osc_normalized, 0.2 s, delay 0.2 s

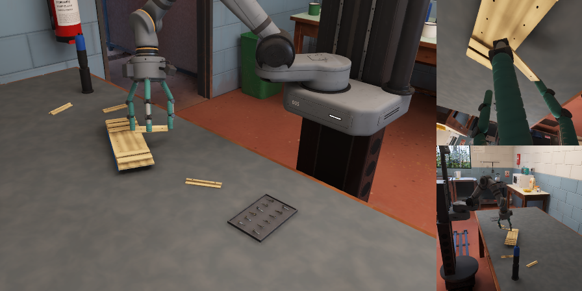R 490 -281 85, 25 32 -91, -57 -71 -41, 110. Base. Camera 1077 589 612, -61 -62 -49, -72 70 1

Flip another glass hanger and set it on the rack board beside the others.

[0.042, -0.162, 0.073, 0.120, -0.072, 0.113, -0.68, 0.000, 0.000, 0.000]
